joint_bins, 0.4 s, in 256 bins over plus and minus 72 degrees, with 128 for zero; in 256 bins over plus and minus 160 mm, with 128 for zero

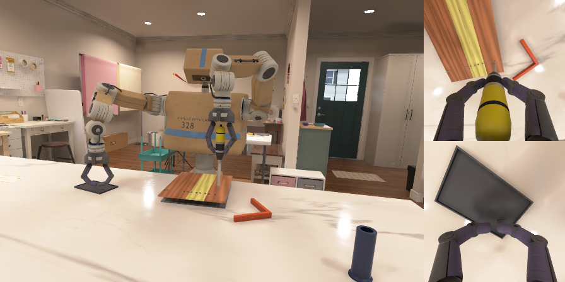R joints 107 28 -124 76 -68 19 28, 471 -312 19, -3 -1 -100, -34 94 0, 8, tips 0 -13 129, 0 12 130. L joints 134 8 -126 78 -71 45 58, 456 180 209, 0 0 -100, 10 100 0, 25, tips 0 20 146, 0 -21 146. Torso joints 388. Base. Camera 1319 361 378, -96 -24 -16, -24 97 4

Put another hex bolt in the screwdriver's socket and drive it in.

134 122 119 133 133 130 59 9 128 127 130 128 131 131 129 128 128 127 127 129 127 20 128 128 128 128 128 128 124 128 128 128
